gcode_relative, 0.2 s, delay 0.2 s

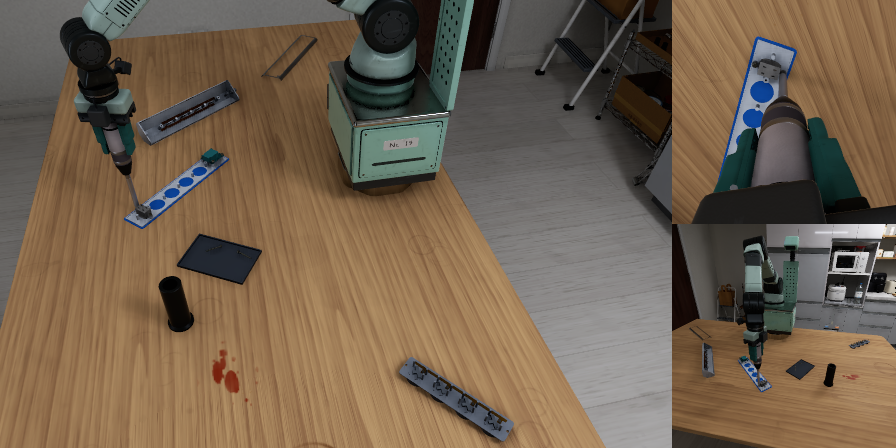R 570 33 180, 0 -2 -100, 97 -26 0, 37. Camera 345 1025 859, -17 -70 -70, -98 22 2

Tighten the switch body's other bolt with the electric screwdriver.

G91 G1 X1.5 Y-0.4 Z-0.1 A0.1 B0.5 C0.0 S25.6
